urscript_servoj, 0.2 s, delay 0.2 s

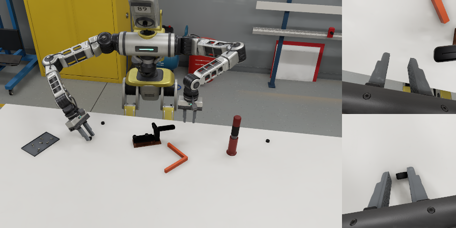R joints 54 65 -68 97 -80 56 -49, 464 -253 20, 20 52 -83, 93 -36 -1, 28. L joints 109 50 -115 107 -81 78 48, 429 227 112, 0 0 -100, -9 -100 0, 32. Torso joints 328. Base. Camera 1684 150 1055, -81 -1 -59, -3 100 2
servoj([0.9443, 1.1414, -1.1894, 1.6880, -1.3954, 0.9748, -0.8532]) # right
rq_move(190) # right
servoj([1.9041, 0.8800, -1.9998, 1.8673, -1.4127, 1.3532, 0.8395]) # left
rq_move(181) # left
set_torso([0.328])
set_base([0.000, 0.000, 0.0000])

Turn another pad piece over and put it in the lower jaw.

servoj([0.6875, 1.1822, -1.0340, 1.5821, -0.9121, 0.8190, -1.3698]) # right
set_base([0.000, 0.000, 0.0003])
